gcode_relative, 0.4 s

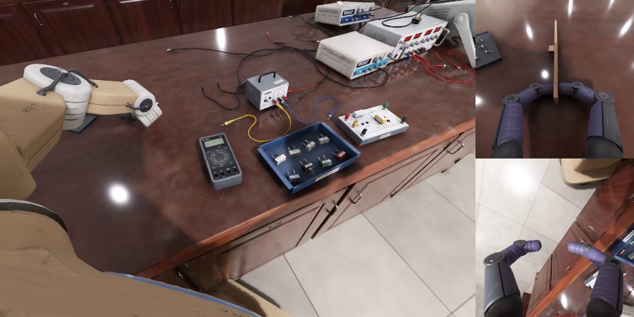R 414 -366 237, 0 0 -100, 17 99 0, 39, tips 0 -28 130, 0 27 131. L 493 709 6, 31 81 -50, 93 -36 0, 0, tips 0 11 129, 0 -6 130. Base. Head 28 50. Camera 98 37 524, 56 30 -77, 47 -88 0

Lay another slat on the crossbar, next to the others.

T1 G91 G1 X0.0 Y0.0 Z0.0 A0.0 B0.0 C0.0 S38.7
T2 G91 G1 X-16.6 Y-21.9 Z2.3 A-2.8 B0.8 C-3.1 S0.2
